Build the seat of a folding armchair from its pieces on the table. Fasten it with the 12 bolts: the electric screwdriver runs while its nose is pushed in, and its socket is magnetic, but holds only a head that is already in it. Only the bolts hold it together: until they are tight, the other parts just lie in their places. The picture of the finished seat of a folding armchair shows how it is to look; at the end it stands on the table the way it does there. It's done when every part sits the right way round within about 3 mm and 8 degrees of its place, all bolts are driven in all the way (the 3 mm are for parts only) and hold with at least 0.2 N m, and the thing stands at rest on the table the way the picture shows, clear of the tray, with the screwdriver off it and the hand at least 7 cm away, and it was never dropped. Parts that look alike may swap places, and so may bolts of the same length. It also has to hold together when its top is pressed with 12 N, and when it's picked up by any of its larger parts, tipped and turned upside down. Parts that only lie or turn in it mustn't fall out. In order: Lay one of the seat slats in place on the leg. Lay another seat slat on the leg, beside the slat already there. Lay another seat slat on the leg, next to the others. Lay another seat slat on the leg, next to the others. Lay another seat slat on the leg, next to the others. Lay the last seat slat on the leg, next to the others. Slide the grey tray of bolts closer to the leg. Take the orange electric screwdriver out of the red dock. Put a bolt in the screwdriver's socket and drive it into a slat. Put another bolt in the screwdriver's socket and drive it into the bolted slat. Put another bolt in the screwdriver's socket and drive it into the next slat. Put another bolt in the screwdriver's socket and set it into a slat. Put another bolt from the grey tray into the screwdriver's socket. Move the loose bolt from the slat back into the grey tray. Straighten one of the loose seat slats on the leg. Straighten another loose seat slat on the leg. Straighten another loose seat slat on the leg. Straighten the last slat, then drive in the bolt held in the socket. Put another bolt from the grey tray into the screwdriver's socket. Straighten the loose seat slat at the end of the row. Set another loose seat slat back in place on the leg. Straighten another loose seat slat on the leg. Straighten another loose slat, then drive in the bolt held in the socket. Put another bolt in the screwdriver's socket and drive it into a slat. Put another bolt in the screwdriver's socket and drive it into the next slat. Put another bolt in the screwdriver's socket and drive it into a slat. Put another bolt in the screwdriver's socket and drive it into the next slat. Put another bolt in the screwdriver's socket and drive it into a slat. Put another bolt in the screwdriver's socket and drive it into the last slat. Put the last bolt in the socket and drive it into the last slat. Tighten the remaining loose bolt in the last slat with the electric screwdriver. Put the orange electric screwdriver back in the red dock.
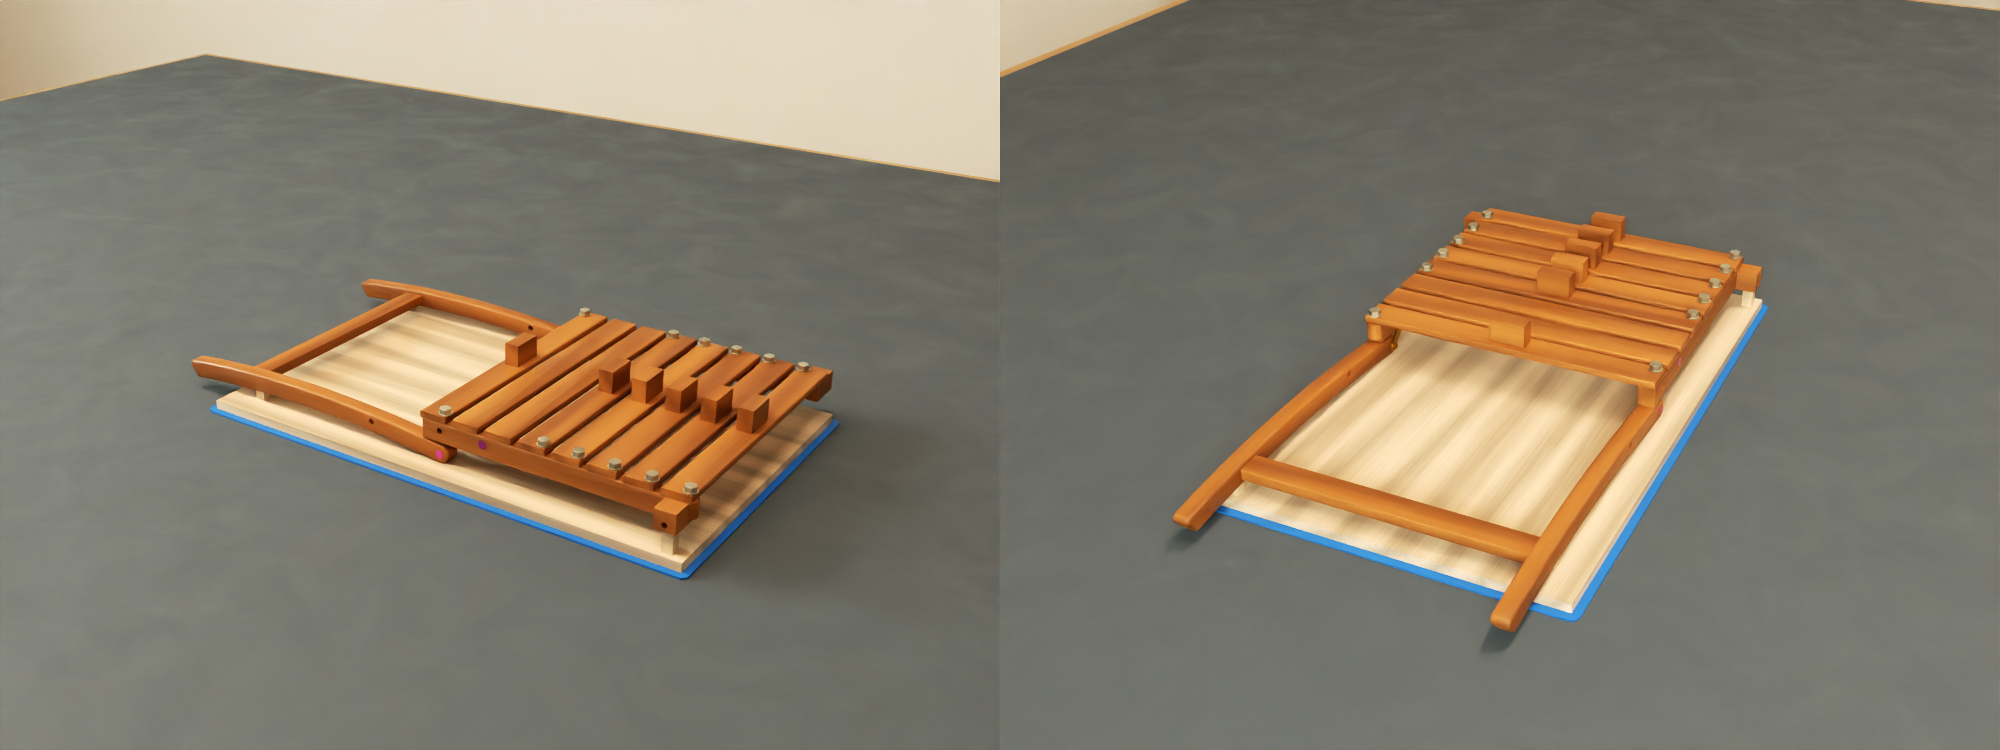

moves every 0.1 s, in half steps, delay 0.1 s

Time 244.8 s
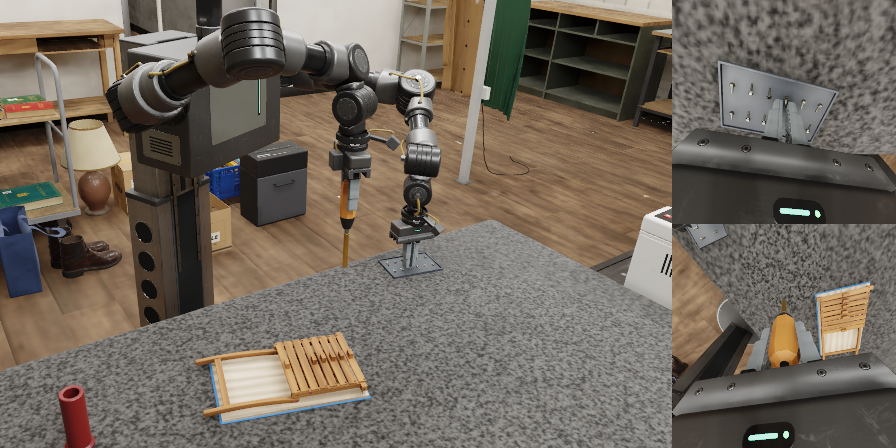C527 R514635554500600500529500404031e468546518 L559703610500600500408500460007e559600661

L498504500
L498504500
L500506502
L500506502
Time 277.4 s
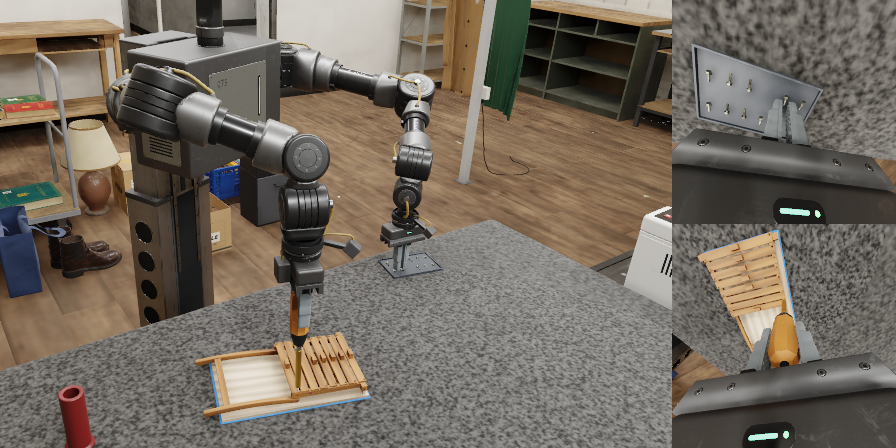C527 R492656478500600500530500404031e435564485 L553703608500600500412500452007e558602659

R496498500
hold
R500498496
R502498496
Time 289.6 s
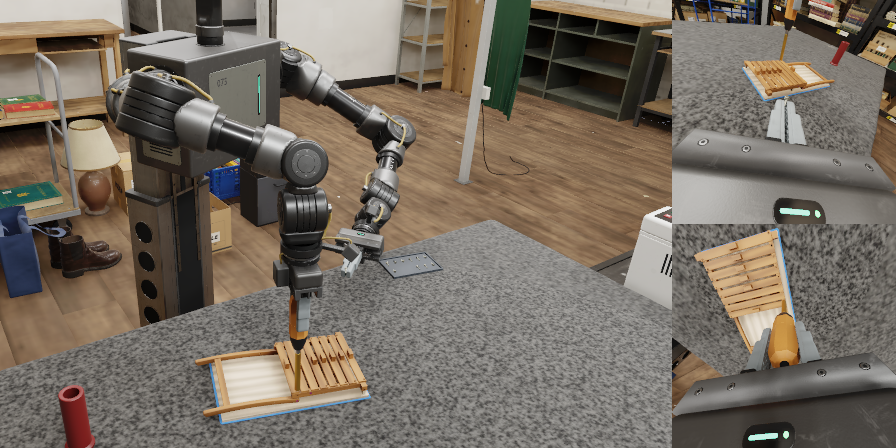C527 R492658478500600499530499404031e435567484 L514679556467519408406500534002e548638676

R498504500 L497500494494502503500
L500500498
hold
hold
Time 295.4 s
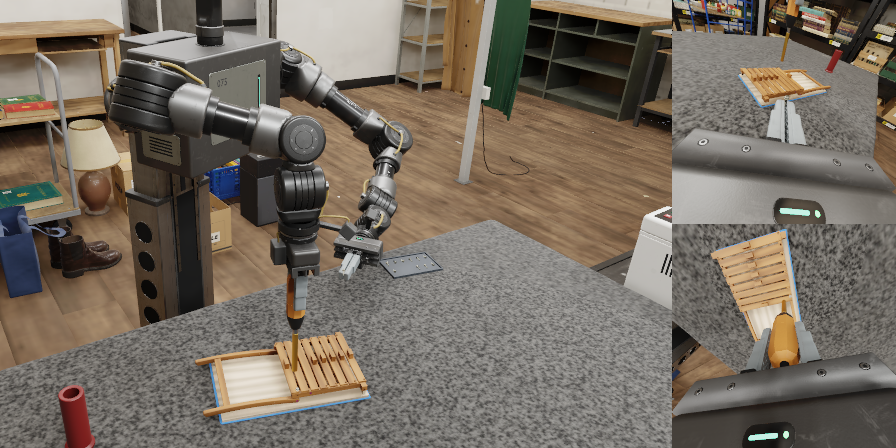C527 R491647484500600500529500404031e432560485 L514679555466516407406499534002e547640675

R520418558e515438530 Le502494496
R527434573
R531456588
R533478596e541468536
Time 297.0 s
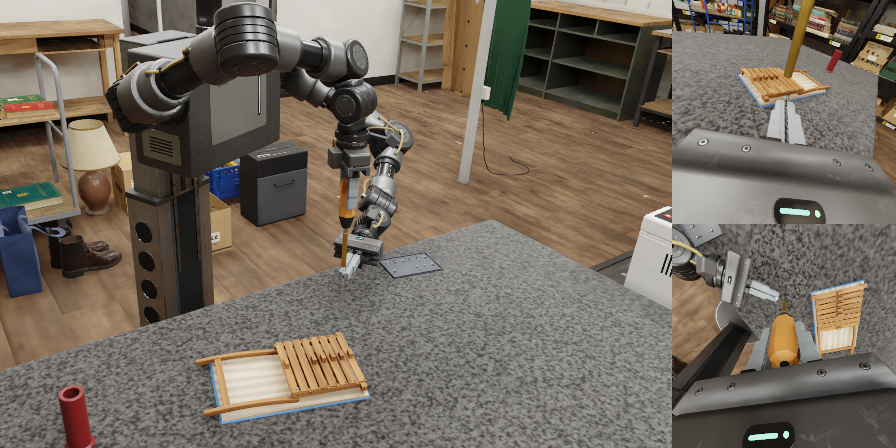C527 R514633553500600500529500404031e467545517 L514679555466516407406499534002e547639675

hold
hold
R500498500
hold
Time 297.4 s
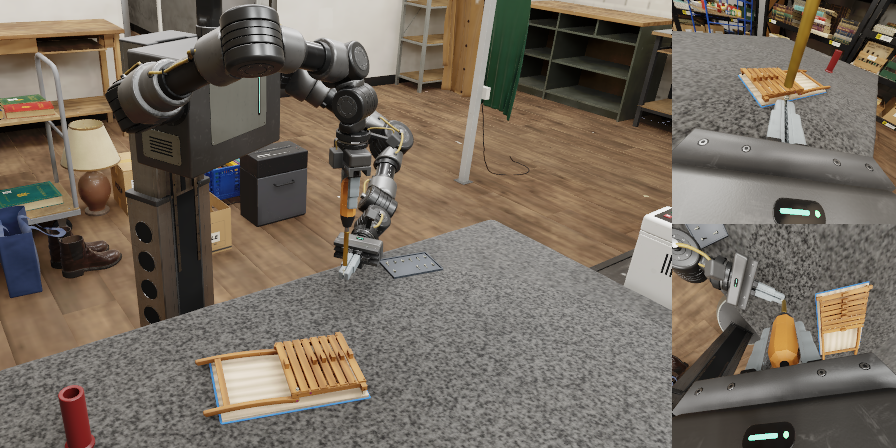C527 R514634554500600500529500404031e468546518 L514679555466516407406499534002e547639675

hold
hold
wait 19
R498500502
R497506506
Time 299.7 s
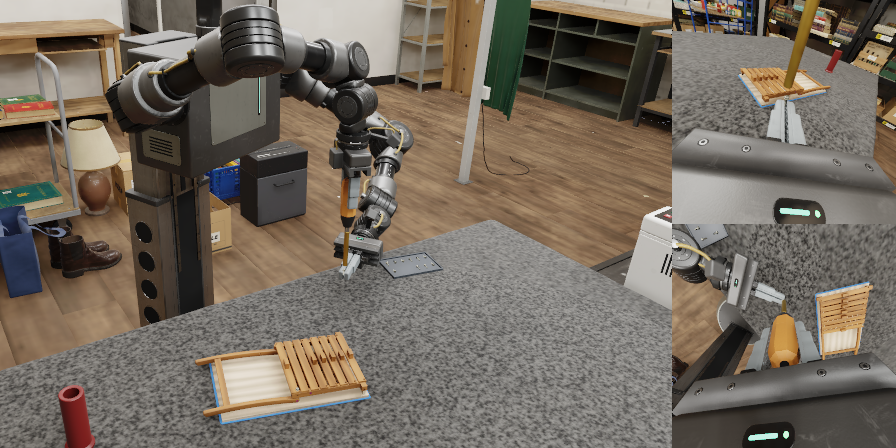C527 R514634554500600500529500404031e468546518 L514679555466516407406499534002e547639675

R497510506
R500510502
R500508500
R500506500
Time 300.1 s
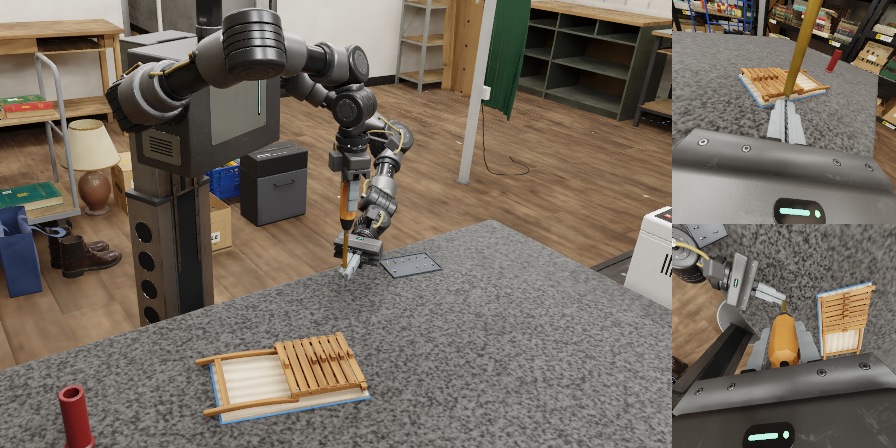C527 R514637555500600500529500404031e469547518 L514679555466516407406499534002e547639675

R500504502
R500502504
R498500504
R494500501
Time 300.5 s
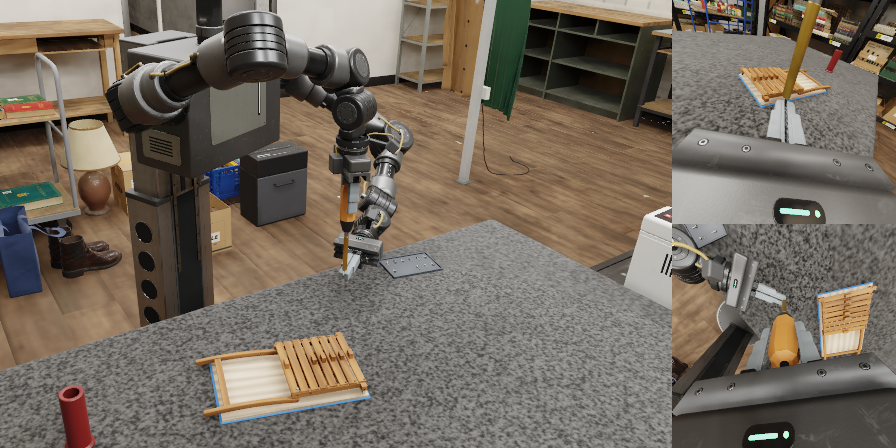C527 R514637555500600500529500404031e469548518 L514680555466517407406499534002e547639675

hold
R500500496 L500496500498500500500
R504500498
R504500504
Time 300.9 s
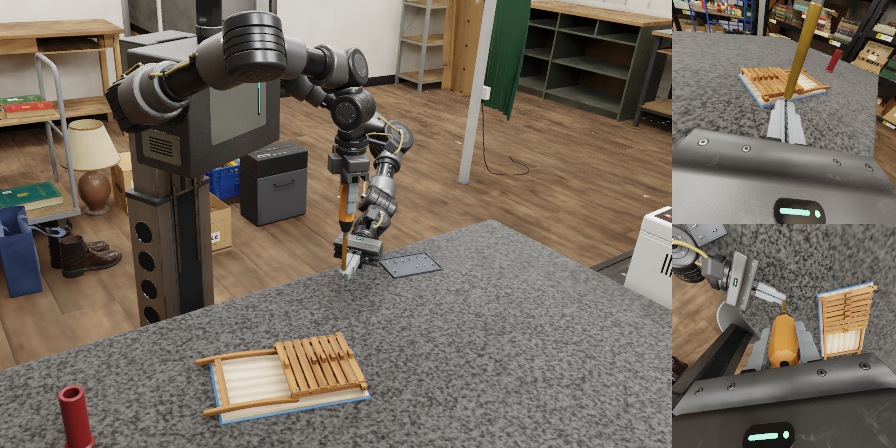C527 R514637555500600500529500404031e469548518 L514679555466516407406500534002e547639675

R497500506
R494500501 L498498500
Re496496498
R502502496
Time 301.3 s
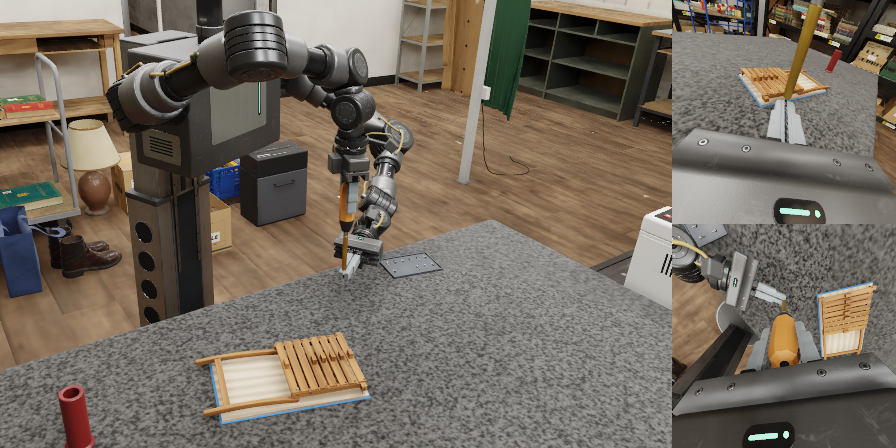C527 R513637555501600499529499404031e469547518 L514679555466516407406500535002e547639675

hold
R503502506
hold
R498502504
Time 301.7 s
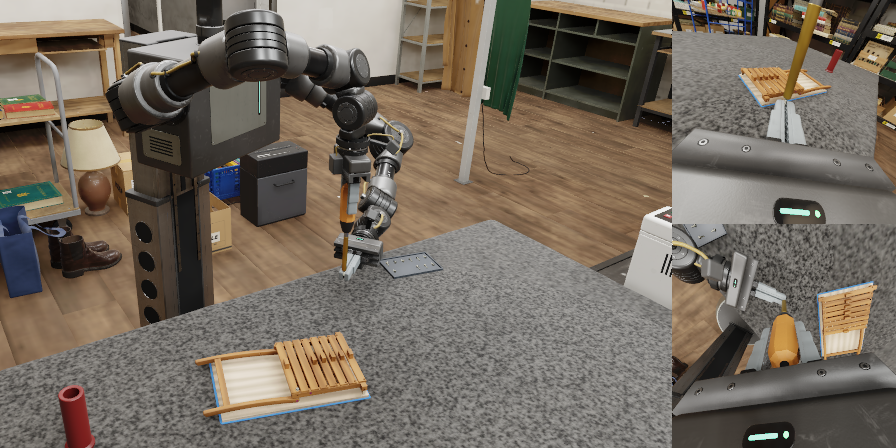C527 R514638556500600499529499404031e470547519 L514680555466516407406500534002e547639675

R498502496
R501502492
R503502490
hold
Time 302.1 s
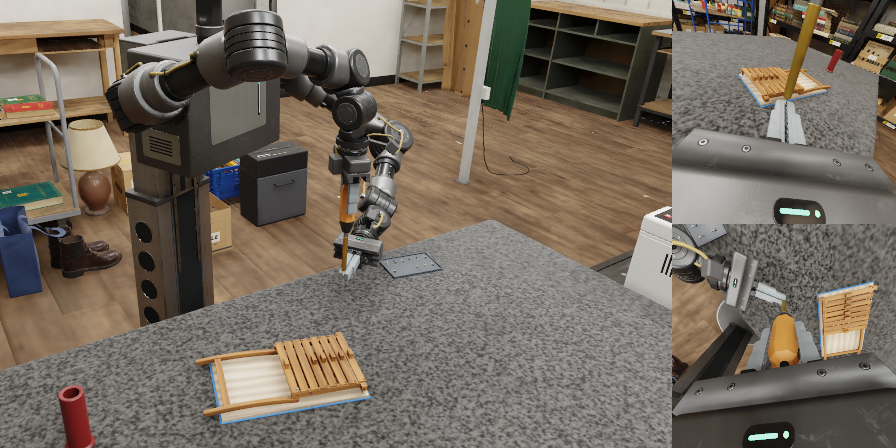C527 R514638555499600500530500404031e469548518 L514680555466517407406500534002e547639675

R500502498
hold
hold
hold
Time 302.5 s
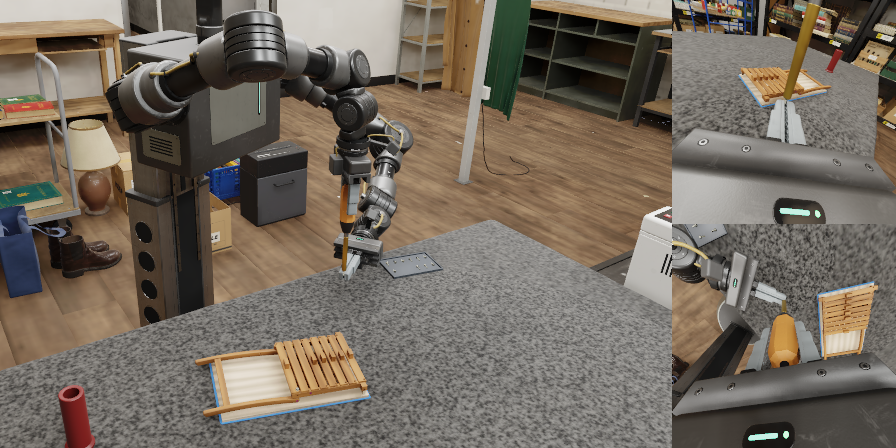C527 R514638555499600501529501404031e469548518 L514680555466516407406500534002e547639675

hold
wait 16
R498502502
R495504506
R498508504
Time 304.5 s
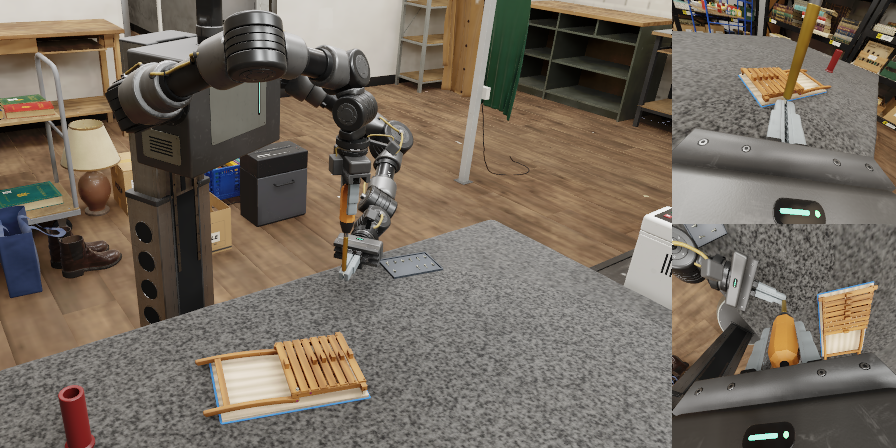C527 R514638555500600500529500404031e469547518 L514680555466516407406500534002e547639675

R498510502
R500510500
L500494498496500502500
R498508500 L500492496487500505500
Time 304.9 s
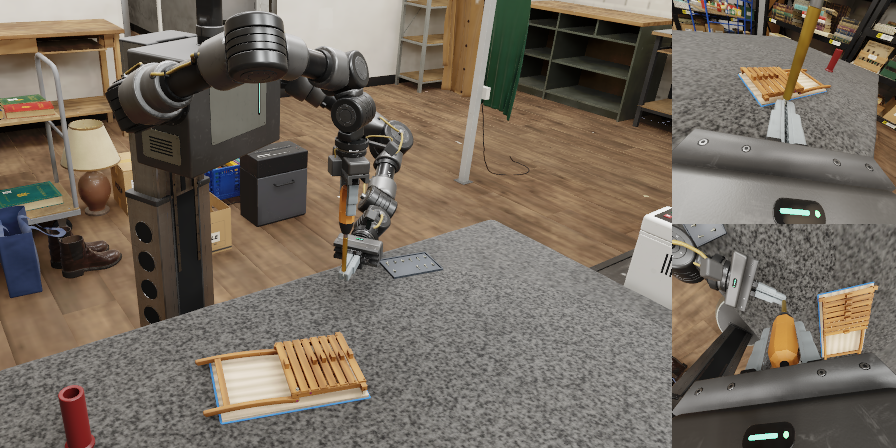C527 R514639555500600500530500404031e469548518 L514680555466516407406500534002e547639675

L498490496479500506500
L498492498477500508500
L498492498479500508500
hold
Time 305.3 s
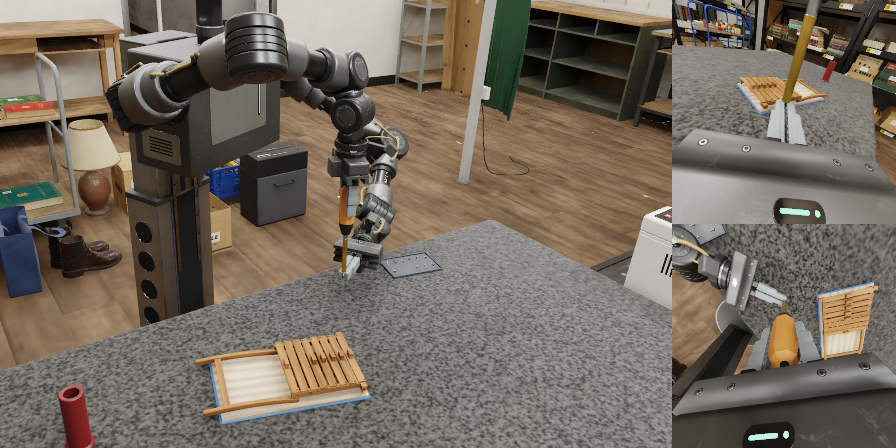C527 R514639555500600499530499404031e469548518 L513679554465504406406500535002e544644675

R500502500 L498494500494498503500
R498496500
R498494500 L500496500
L500496500498500500500
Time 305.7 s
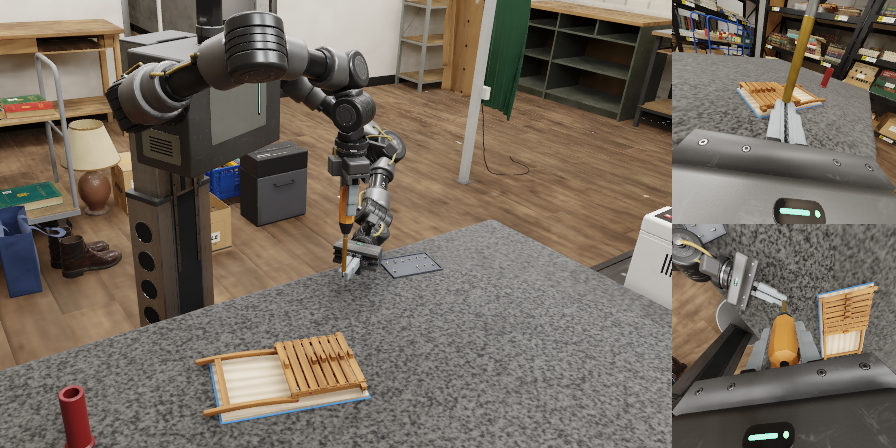C527 R514638555501600499530499404032e469548518 L513678554466500406406500534002e542647675

hold
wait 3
R498500500
hold
hold
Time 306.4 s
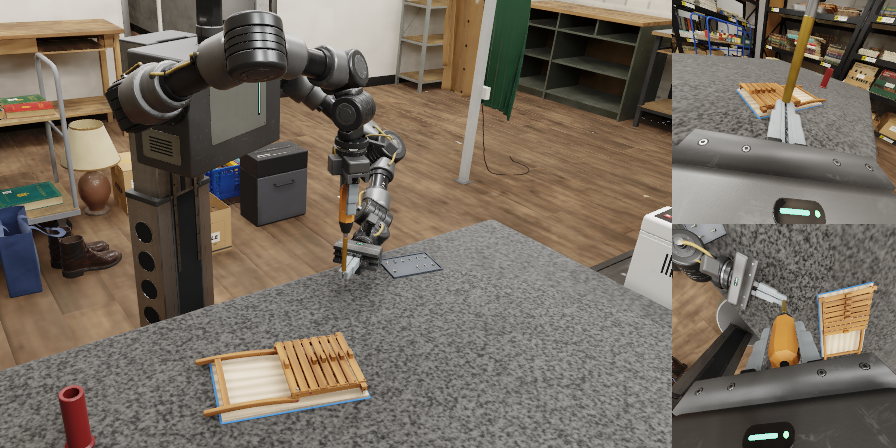C527 R514638555501600500530499404032e469548518 L513678554465500406406500535002e542646675

hold
hold
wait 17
L500500500500500500514
L500500500500500500510
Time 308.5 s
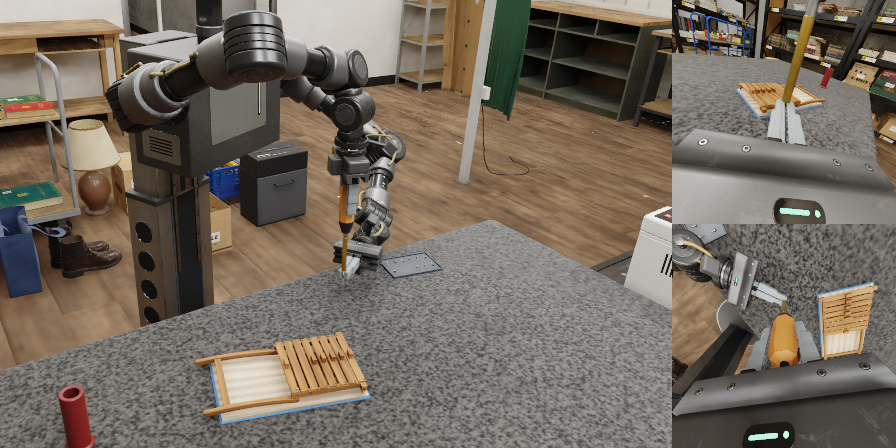C527 R514638555501600500529500404032e469548518 L513678554465500406406500535002e542646675

hold
hold
R500494500 L500500504
R500482500 L505502513
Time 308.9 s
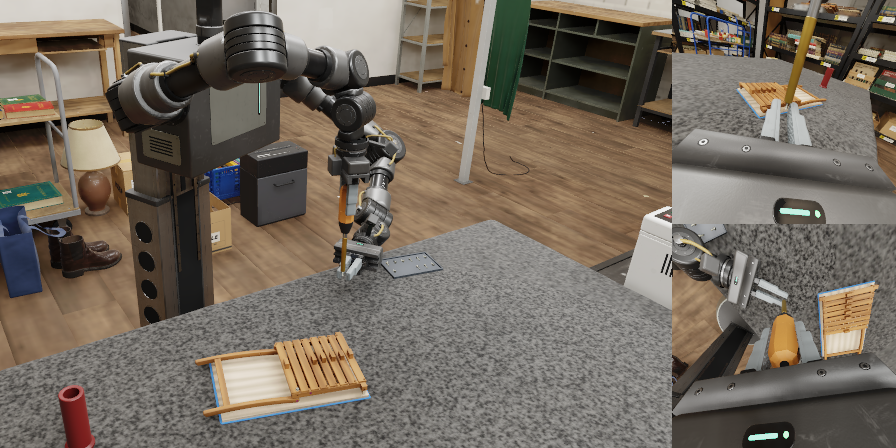C527 R513638555500600500529500404032e469548518 L514678554465500406406500535011e542646675

R494476495 L514508525502500500500
R485480484 L522512544508498497500
R473494467 L527512555521494494503
R457510443 L531510555537490488500
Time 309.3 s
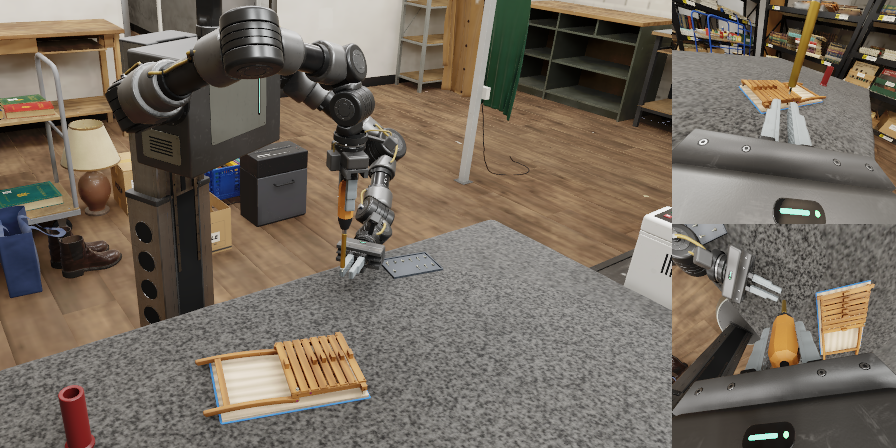C527 R512635554500600500529500404032e467546517 L516680559466502406406500534012e543645679

R445522424e446510438 L535506552552488483500
R438528417 L535506552560488482495
R436528417 L538504558564486482500
R438530415 L539506568566484483500e545386492
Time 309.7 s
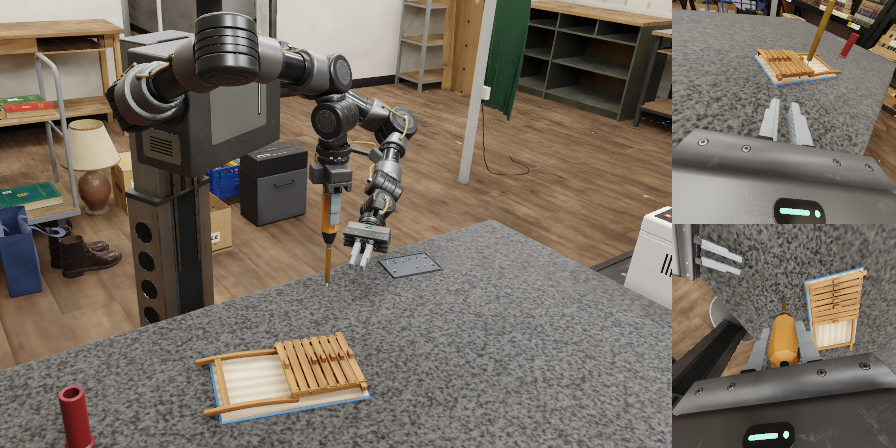C527 R501640538501600500529500404032e454549502 L523682571476540411403499525015e554625689

R440530416 L543506575568480485500
R436530413e425522446 L544510579567476489500
R438528417 L548514579565472492500
R447530430 L552520586565470494500
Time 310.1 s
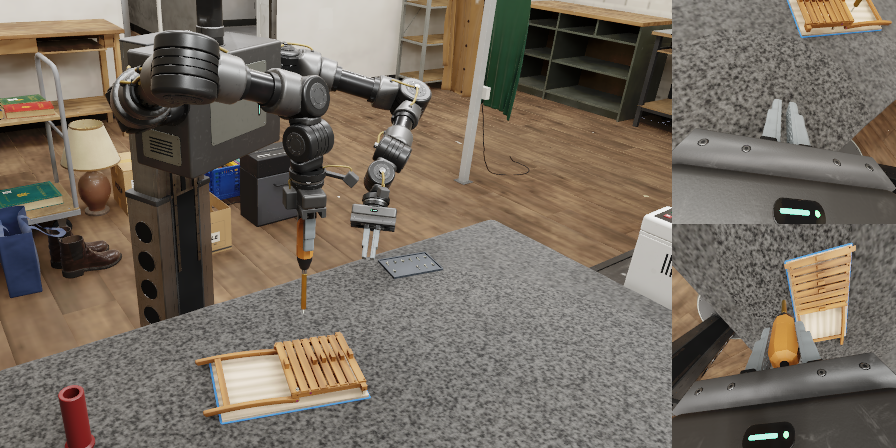C527 R489646521500600500530500404032e439554490 L532683586493576435401499511009e560604683

R459532448 L553526592562464498500
R475530469 L555528596560460502500
R487524485 L553528596556458508500e499456450
R494512495e496504498 L544526587551460509500
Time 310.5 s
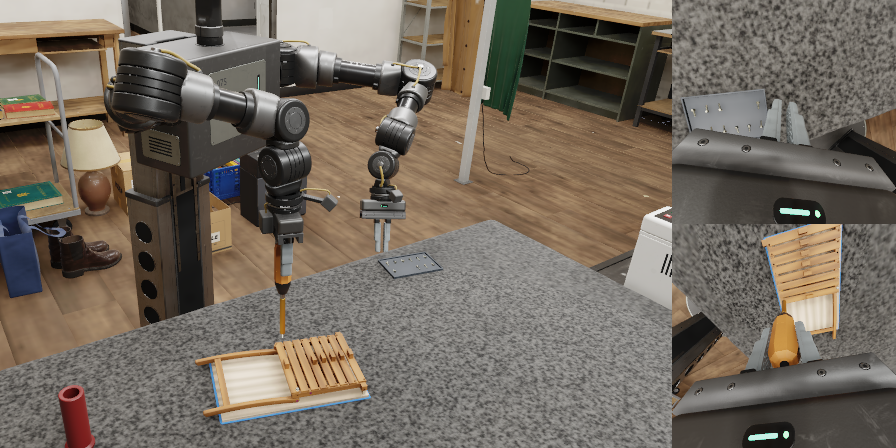C527 R482653511500600500530500404032e432560485 L542688604504596471401500486009e561593674

L533524572543466510500
L523522553531476509500
L514530538521484506500
L508530517
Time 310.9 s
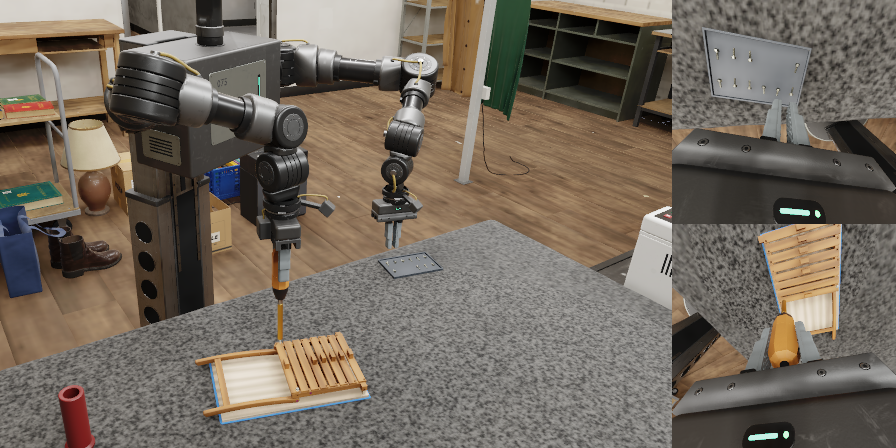C527 R481654511500600500530500404032e432559485 L548693617501600497406500465009e561592669

L503528506
hold
L498504500500500500500
hold
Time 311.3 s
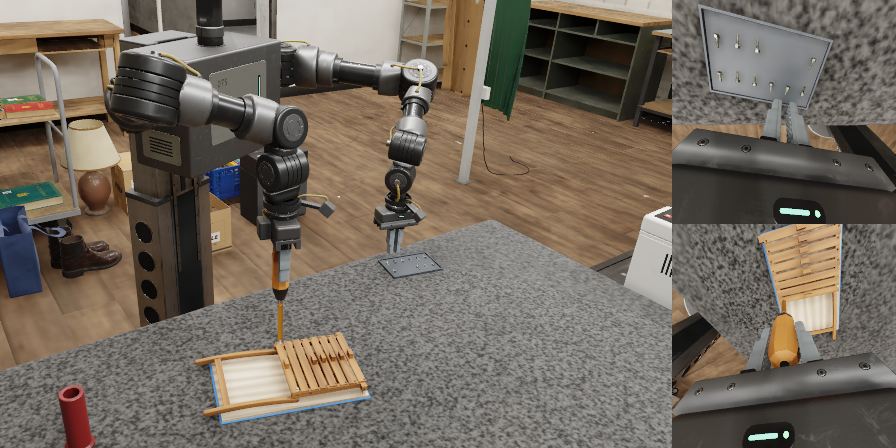C527 R481654511500600500530500404032e432559485 L549698619500600500407500463009e560594668

hold
R500498500
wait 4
L500500500
hold
hold
hold
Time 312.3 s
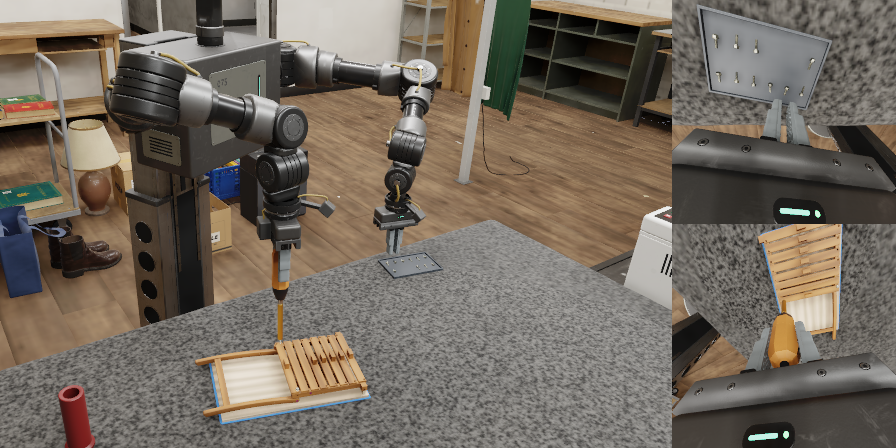C527 R481654511500600500530500404032e432559485 L549698619500600500407500463009e560594668

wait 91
R498498502 L500502500
R495500506 L502510496
R491504509 L505518492
R489506511 L505522494
R489506511 L502520496
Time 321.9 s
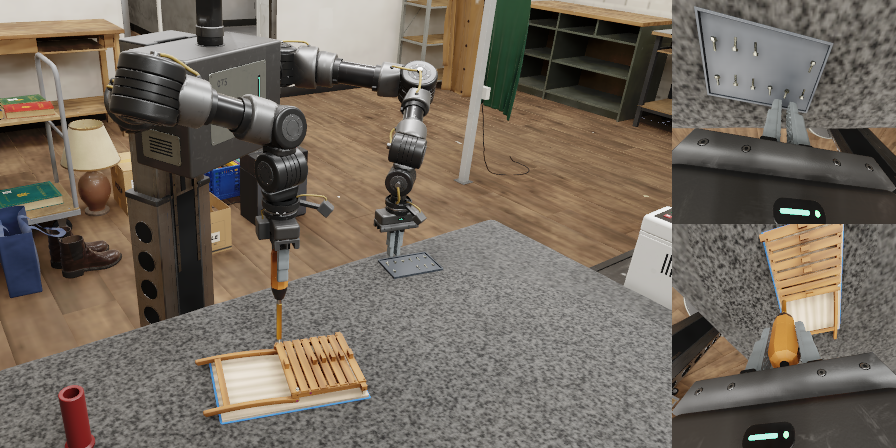C527 R480655512500600500530500404032e432560485 L550700618500600500407500463009e560597667

R493504507 L502518500
R498502502 L502514500
hold
R502500498 L500502500
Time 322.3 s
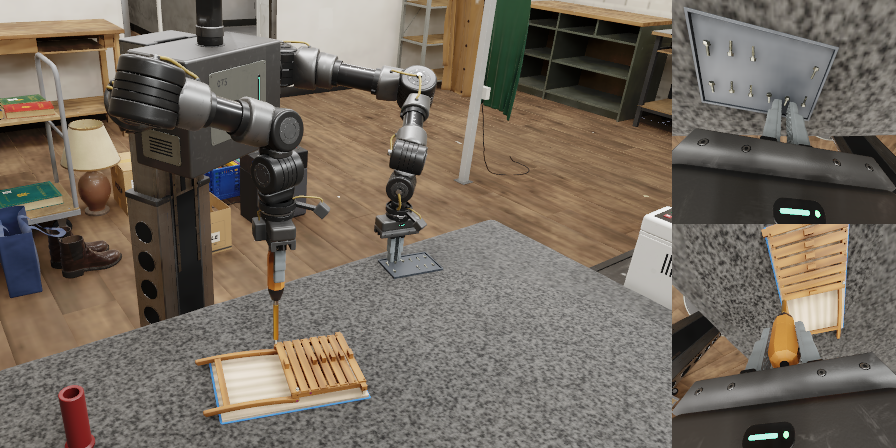C527 R479656513500600500530500404032e432560485 L550703617500600500407500463009e560599666

R504498500
hold
hold
R500498502
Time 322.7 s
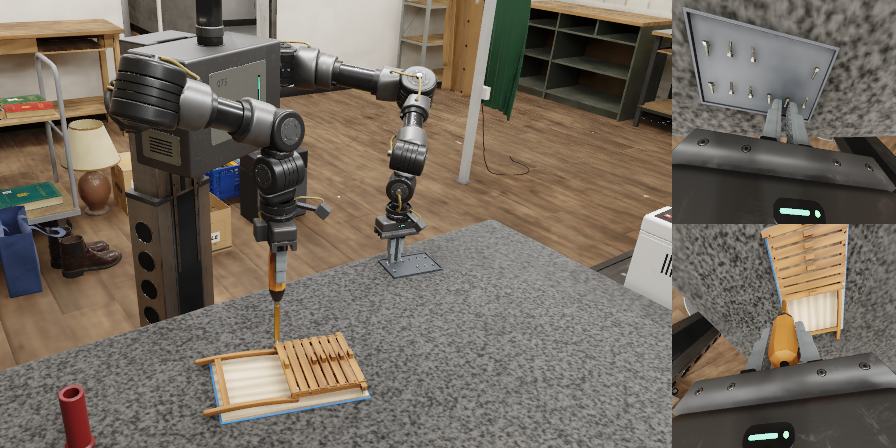C527 R480656513500600500530500404032e432560485 L550703617500600500407500463009e560599666

R498498502
R496498500
hold
R498498496
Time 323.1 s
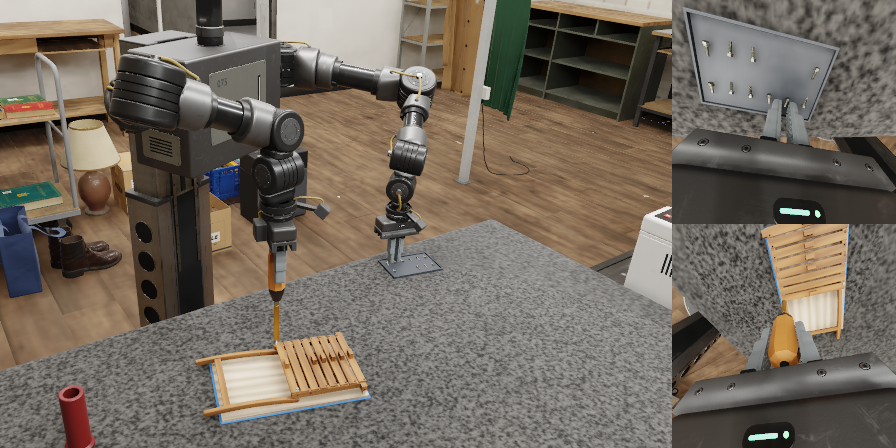C527 R479656513500600500530500404032e432560485 L550703617500600500407500463009e560599666

R502498498
hold
R504498502
R502498504
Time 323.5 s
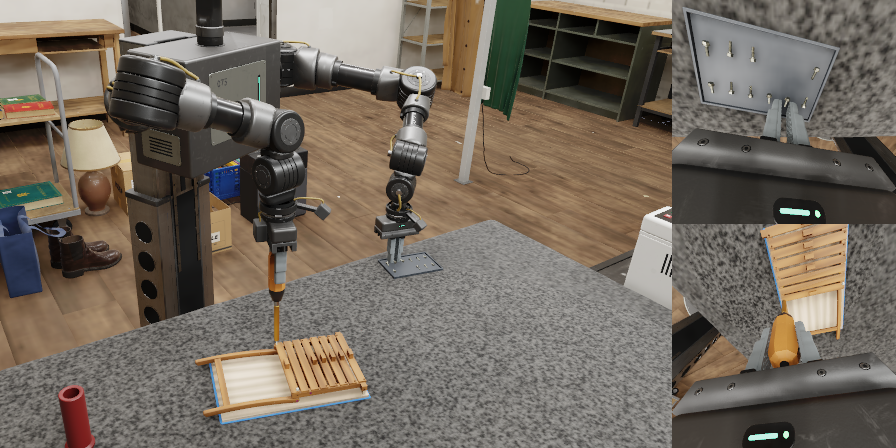C527 R480656513500600500530500404032e432560485 L550703617500600500407500463009e560599666

R497498506
R496498504
R496500500
hold
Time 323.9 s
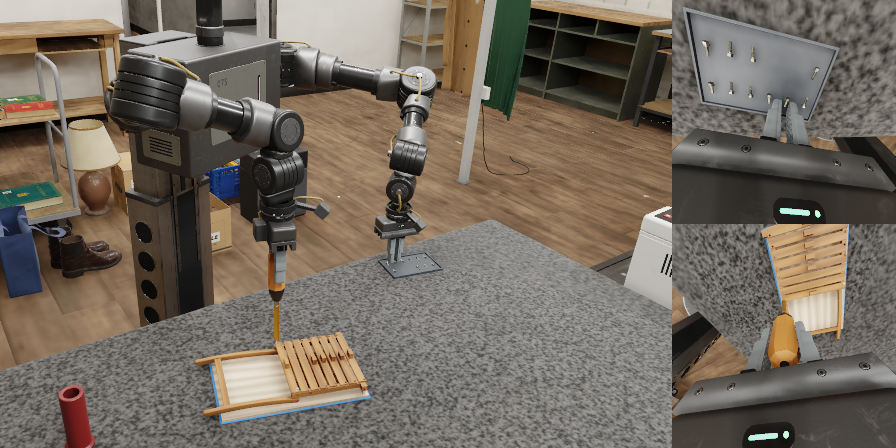C527 R479656513500600499530499404032e432560485 L550703617500600500407500463009e560599666

R500498498
R502496498
R504498498
R504498502
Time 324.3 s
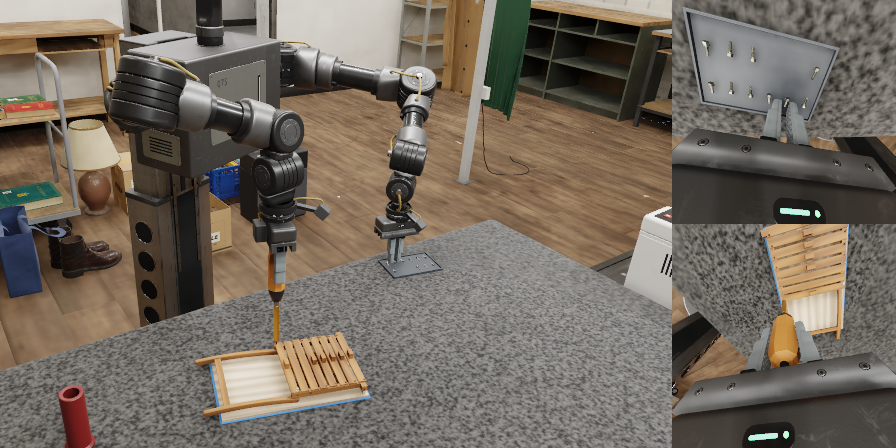C527 R480656513500600500530500404032e432561485 L550703617500600500407500463009e560599666

R502498504
R497498506
R496498504
R496498500
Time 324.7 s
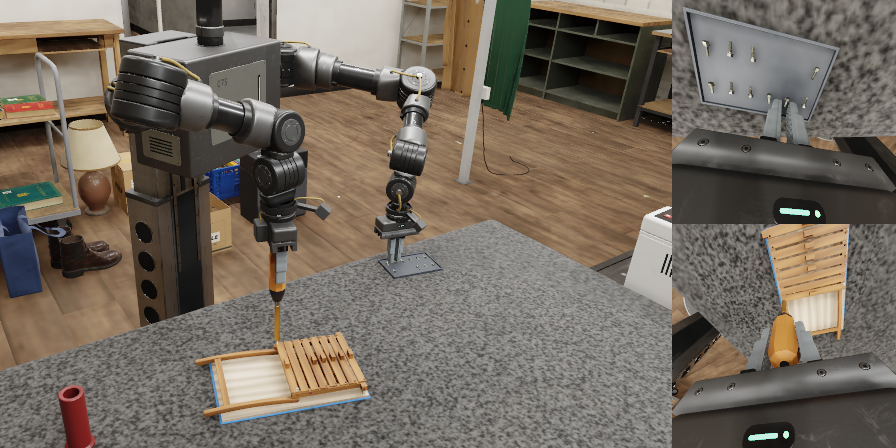C527 R479656513500600499530499404032e433561485 L550703617500600500407500463009e560599666

R498498498
R500498498
hold
hold
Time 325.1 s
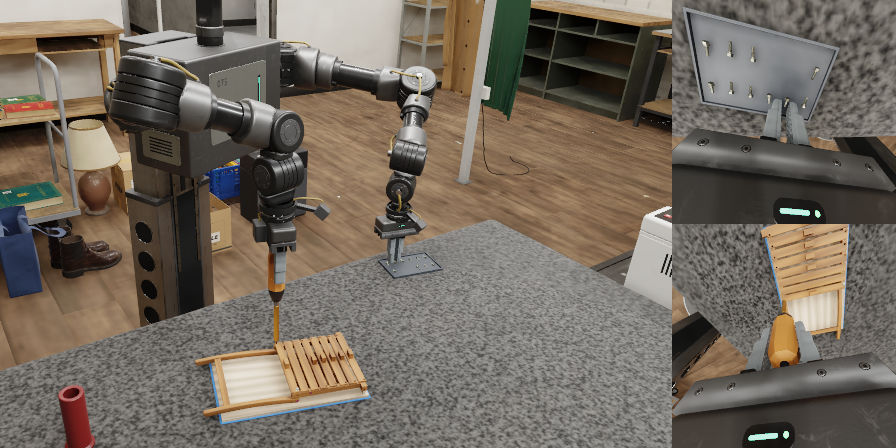C527 R479656513500600500530500404032e432561485 L550703617500600500407500463009e560599666

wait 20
R500498500 L500502500500500500497
hold
R498500498
R498502498 L500502502500500500497
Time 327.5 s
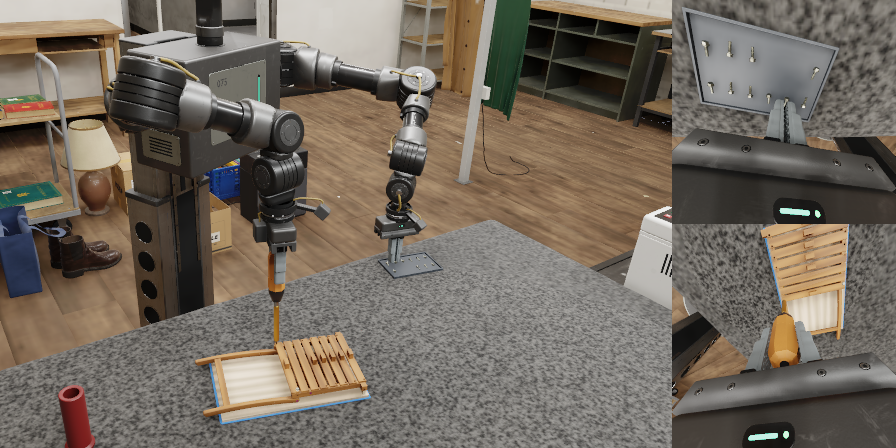C527 R479656513500600500530500404032e432561485 L550703617500600500407500463003e560599666

R498504500
R500502500
L500502502500500500505
R504498502
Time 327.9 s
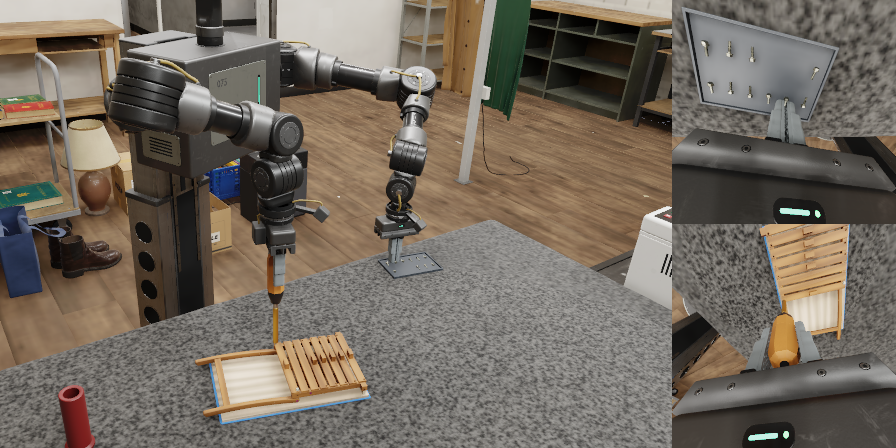C527 R479657512500600500530500404032e432561485 L550703617500600500407500463002e560599666

hold
R502500504
R500500504
R498498504
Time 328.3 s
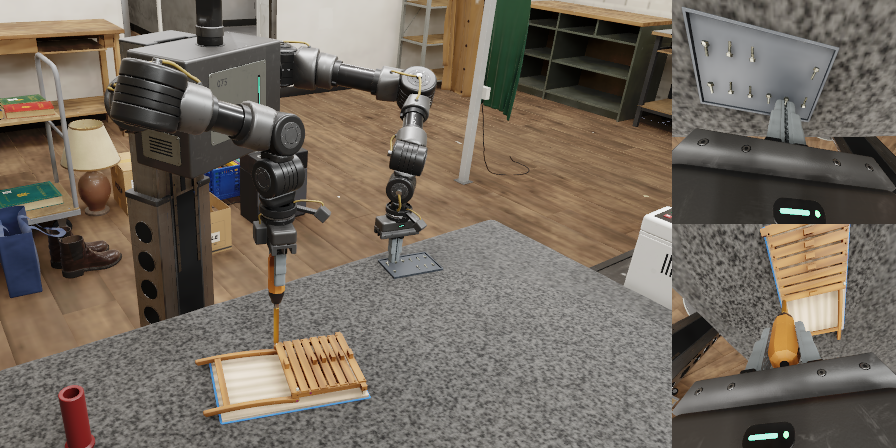C527 R479657513500600499529499404032e433561485 L550703617500600500407500463002e560599666

R498498502
R498498498
hold
R500498498
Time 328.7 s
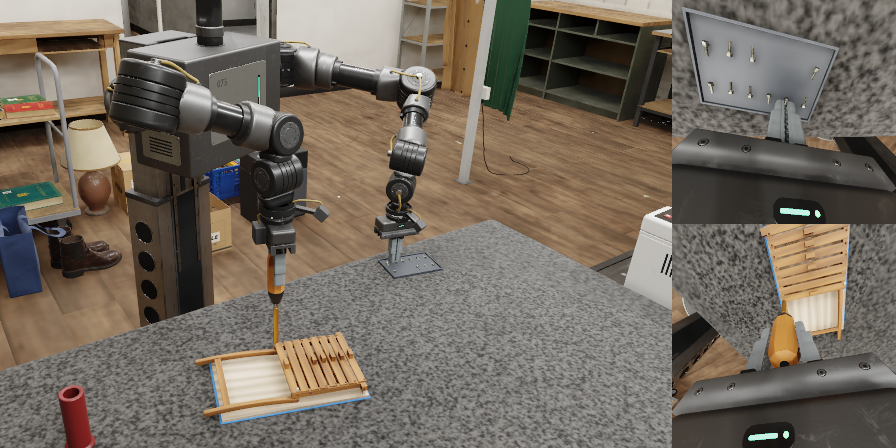C527 R479657513500600500530500404032e432562484 L550703617500600500407500463002e560599666

R502498500
hold
R502498502
R500500504
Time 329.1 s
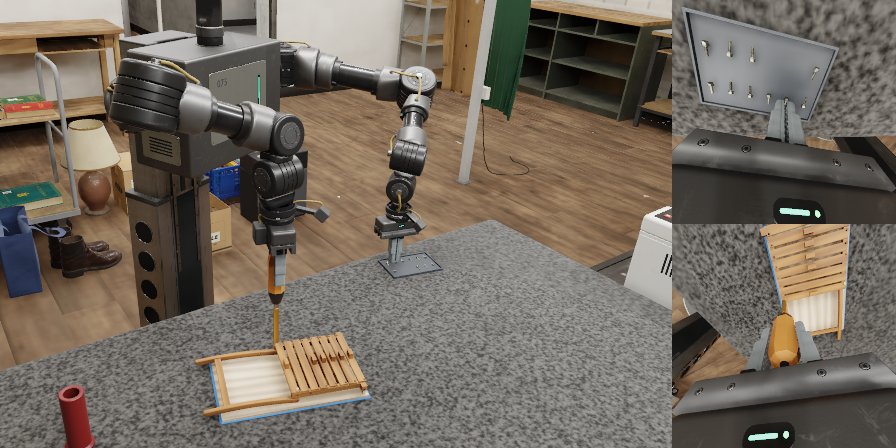C527 R479657513500600500529500404032e432562485 L550703617500600500407500463002e560599666

R498500504
R498500502
R498500498
hold
